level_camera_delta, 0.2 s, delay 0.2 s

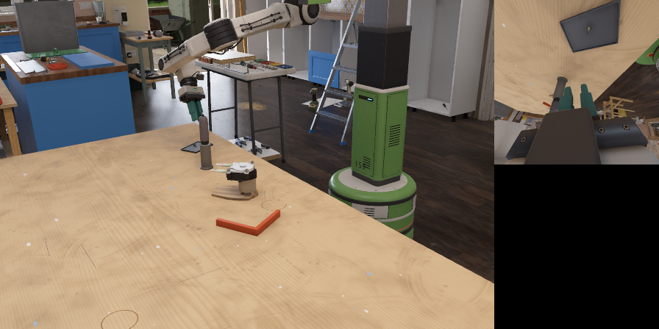R -212 507 1854, 22 85 -49, 66 23 71, 18. Base. Camera 645, -1 36 93, 100 4 0

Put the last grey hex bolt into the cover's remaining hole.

R479578538504515474500 B500500500
